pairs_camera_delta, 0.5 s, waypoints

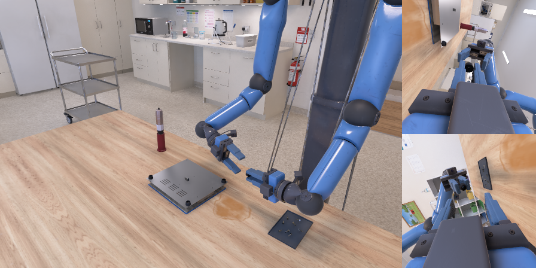R 140 111 1012, 57 58 -58, -12 76 64, 64. L 176 145 951, -62 -24 75, -7 -93 -36, 18. Base. Camera 694, 0 -90 -44

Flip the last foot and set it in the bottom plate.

R: position x=+10 y=+14 z=-29 rotation rx=-13.6 ry=+0.6 rz=-7.9 | L: position x=+0 y=-5 z=-4 rotation rx=+5.3 ry=-1.8 rz=+3.5 grip=-18 | base forward=+0 left=+0 turn_left=+0.0
